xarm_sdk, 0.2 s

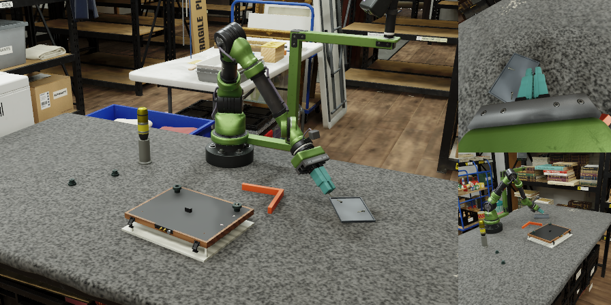R 235 425 77, 36 71 -61, 89 -45 0, 6. Camera 1615 794 731, -84 -41 -36, -44 90 1
arm.set_servo_cartesian([235.4, 425.4, 76.7, 179.6, -52.5, 63.6])
arm.set_gripper_position(55)

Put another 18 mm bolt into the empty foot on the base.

arm.set_servo_cartesian([247.9, 398.7, 90.2, 179.5, -47.1, 71.7])
arm.set_gripper_position(3)
